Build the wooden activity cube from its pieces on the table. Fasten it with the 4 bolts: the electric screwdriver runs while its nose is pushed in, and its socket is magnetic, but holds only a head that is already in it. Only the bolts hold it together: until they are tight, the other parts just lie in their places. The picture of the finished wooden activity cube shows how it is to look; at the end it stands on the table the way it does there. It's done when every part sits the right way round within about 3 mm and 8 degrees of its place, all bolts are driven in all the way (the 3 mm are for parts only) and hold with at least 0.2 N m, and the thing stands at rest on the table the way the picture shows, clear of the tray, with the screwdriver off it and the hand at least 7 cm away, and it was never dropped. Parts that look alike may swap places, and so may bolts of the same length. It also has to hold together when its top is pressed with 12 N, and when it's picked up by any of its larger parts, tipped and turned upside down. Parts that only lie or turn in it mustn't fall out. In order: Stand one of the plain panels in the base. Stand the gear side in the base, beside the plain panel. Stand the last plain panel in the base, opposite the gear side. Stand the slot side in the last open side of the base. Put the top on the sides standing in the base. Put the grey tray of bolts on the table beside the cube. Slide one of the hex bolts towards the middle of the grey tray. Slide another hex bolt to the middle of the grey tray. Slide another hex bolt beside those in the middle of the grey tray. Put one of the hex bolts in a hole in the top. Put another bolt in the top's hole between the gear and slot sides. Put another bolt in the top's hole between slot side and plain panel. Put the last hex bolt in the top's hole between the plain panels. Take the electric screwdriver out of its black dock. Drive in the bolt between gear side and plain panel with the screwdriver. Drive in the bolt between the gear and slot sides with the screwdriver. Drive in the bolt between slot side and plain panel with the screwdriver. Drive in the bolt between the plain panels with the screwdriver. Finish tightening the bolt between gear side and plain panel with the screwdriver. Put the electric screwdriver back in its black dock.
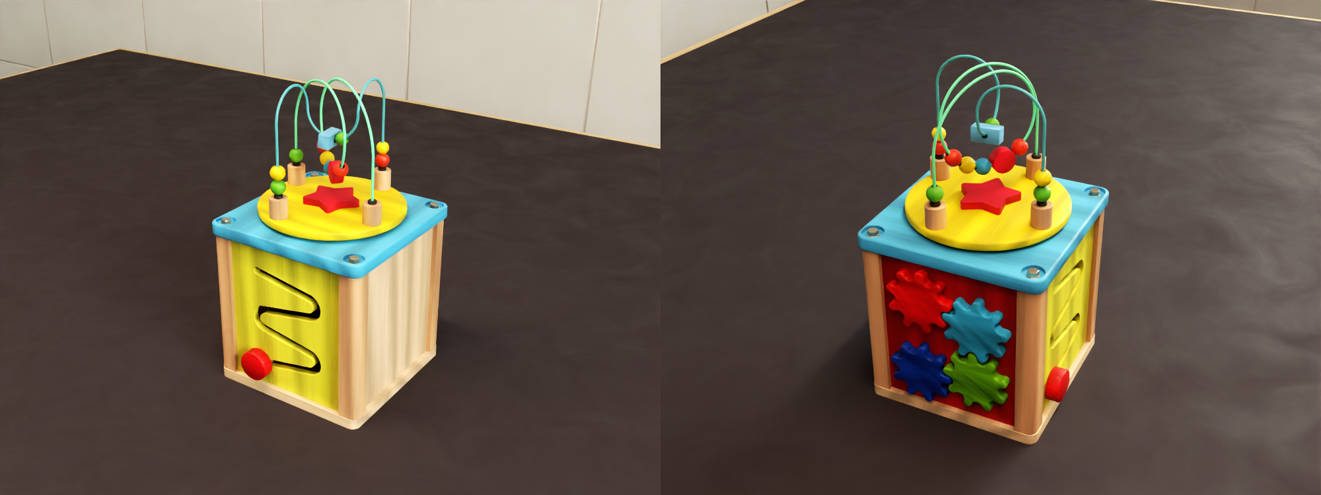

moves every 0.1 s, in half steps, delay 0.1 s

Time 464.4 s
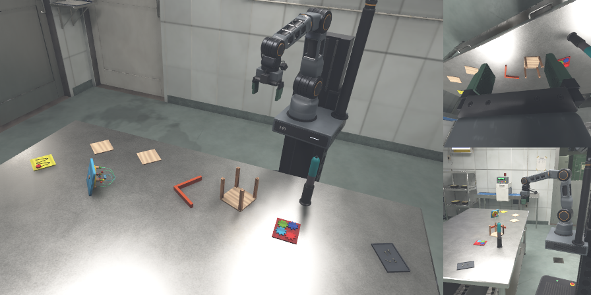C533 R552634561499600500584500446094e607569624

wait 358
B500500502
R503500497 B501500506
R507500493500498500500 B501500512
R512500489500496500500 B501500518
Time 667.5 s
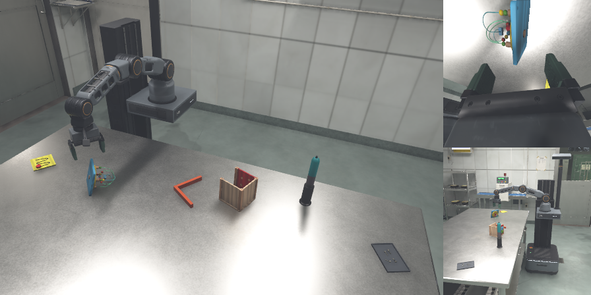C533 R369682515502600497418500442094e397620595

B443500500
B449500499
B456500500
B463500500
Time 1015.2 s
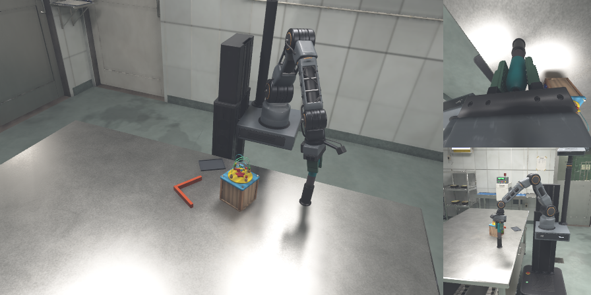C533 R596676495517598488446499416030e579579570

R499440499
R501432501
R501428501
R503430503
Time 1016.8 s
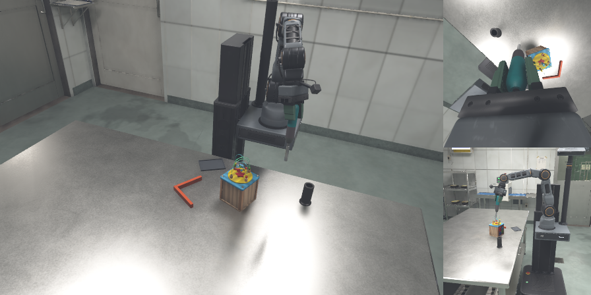C533 R562624496510595470420490441030e571570594

R422548508517524498500
R452564505518516496500
R480564502513508496500
R493552501
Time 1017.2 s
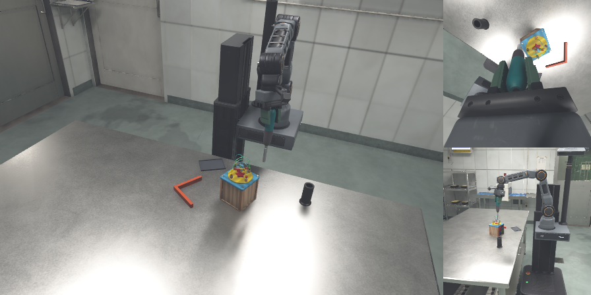C533 R547635498509598480411499454030e568572587

R499530501
hold
hold
hold
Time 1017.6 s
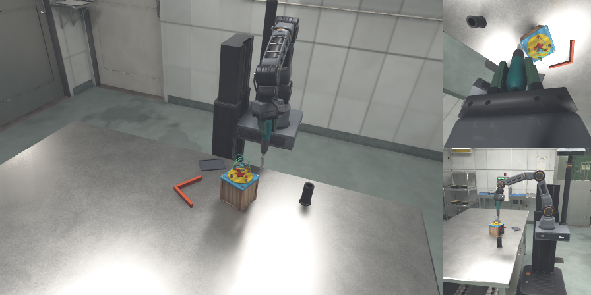C533 R547641498509598481411499454030e567572586

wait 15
R500500500
R494510497
R487520493
R486524491
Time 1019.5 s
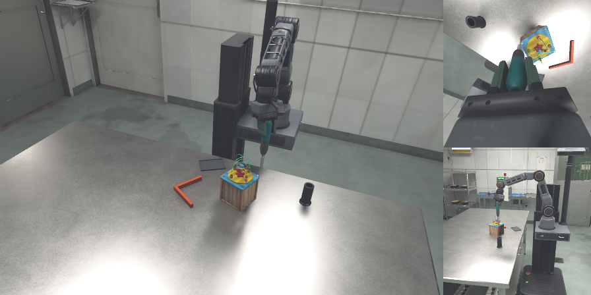C533 R546643497509598481411499454030e567573584

R489520494
R494514497
R496510499
R499508499
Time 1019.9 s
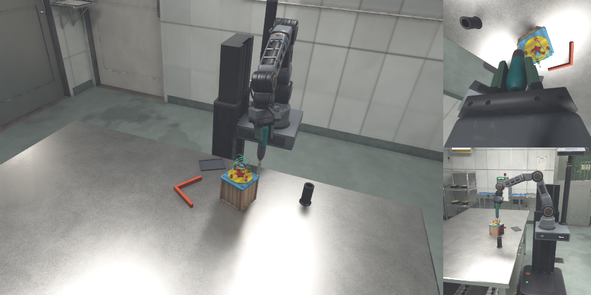C533 R544647496509598481411499454030e566573582

R500508500
R501508501
R501508501
hold
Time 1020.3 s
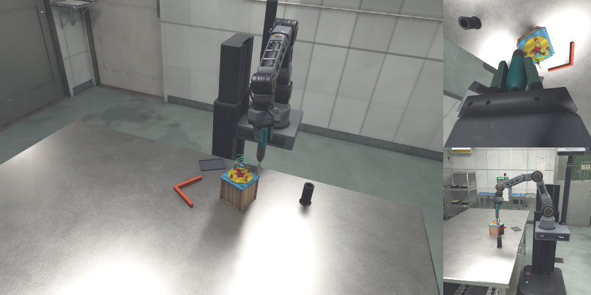C533 R544648496509598481411499454030e565573582

hold
hold
hold
hold
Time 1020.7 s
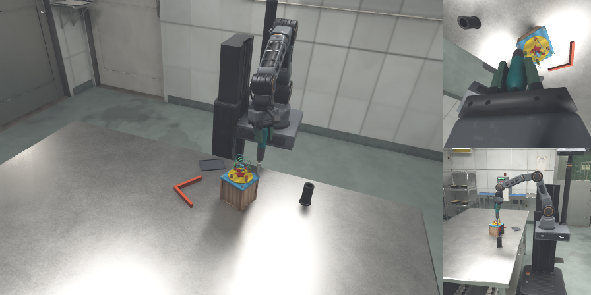C533 R544648496509598481411499454030e565574582

hold
hold
R501502499
R500496500
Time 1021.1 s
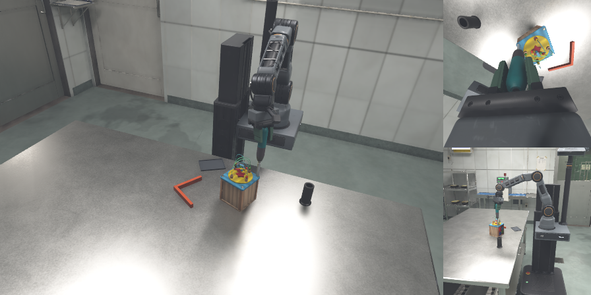C533 R544648496509598481411499454030e565574582

R500494500
R500496500500500500500
R501498501
R501508501
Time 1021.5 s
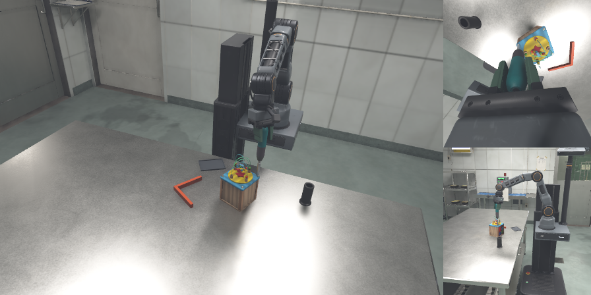C533 R544647496509598481411499454030e566573582

R500510500
R500508500
hold
R500506500
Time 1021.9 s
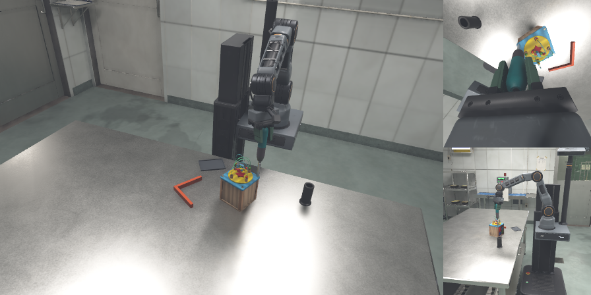C533 R544648496510598481411500454030e565573582

hold
hold
hold
hold
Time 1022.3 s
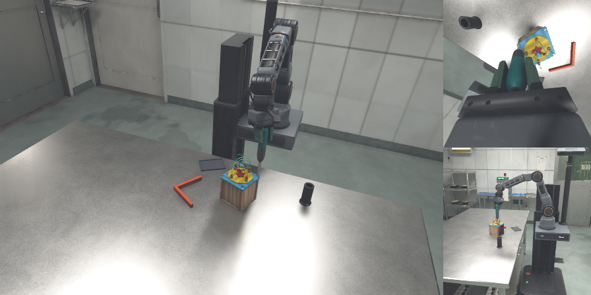C533 R544648496510598481411500454030e565574582

R497500500
R497494500
R497492500
hold
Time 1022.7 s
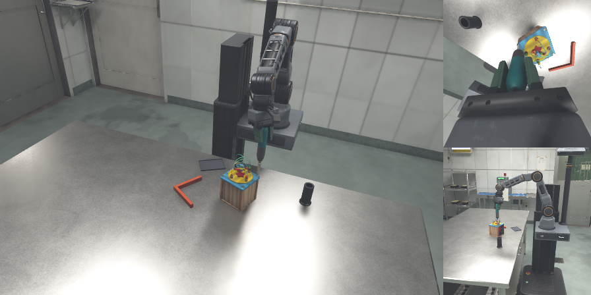C533 R544647496510598481411500454030e565574582

R500502500
R501510501
R501510501
hold
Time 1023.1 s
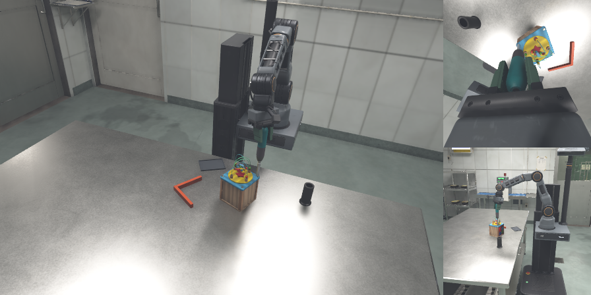C533 R544648496509598481411499454030e565573582

hold
hold
hold
hold
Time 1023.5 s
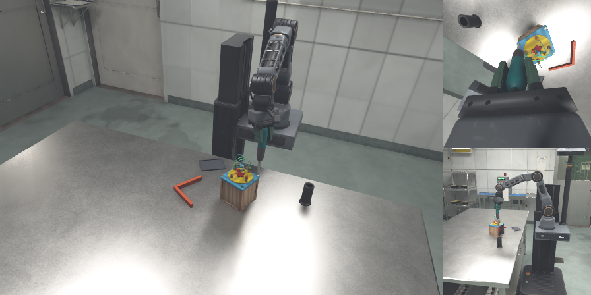C533 R544648496510598481411500454030e565573582

hold
R497502500
R499494499
R499490499
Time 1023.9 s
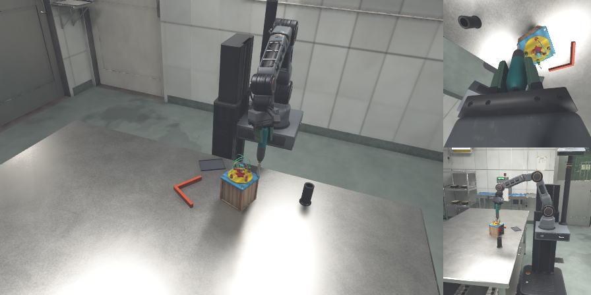C533 R544648496510598482411500454030e565574582

hold
R500496500
R500506500
R499510501
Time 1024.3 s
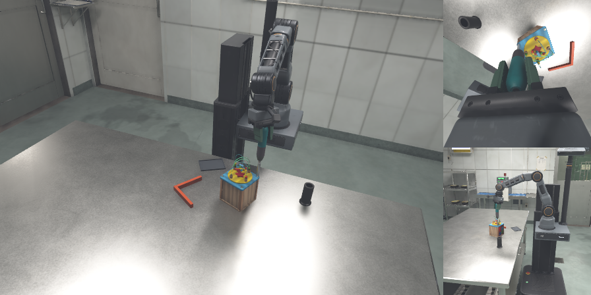C533 R544648496509598481411500454030e565574582

hold
hold
R500504500
hold
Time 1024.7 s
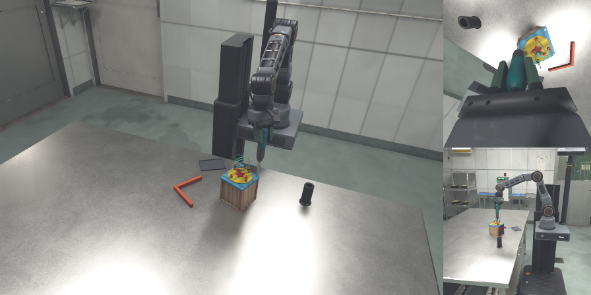C533 R544648496510598481411500454030e565573582

hold
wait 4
R500506500
R501510501
R501512501
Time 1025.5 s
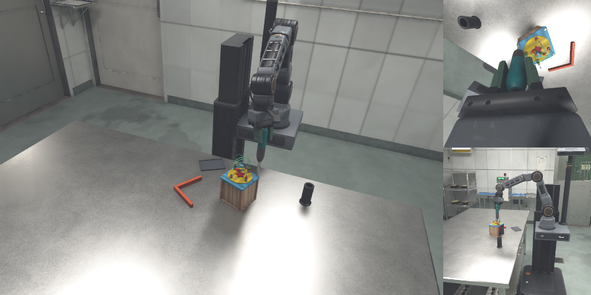C533 R544649496509598481411499454030e565574582

hold
hold
hold
hold
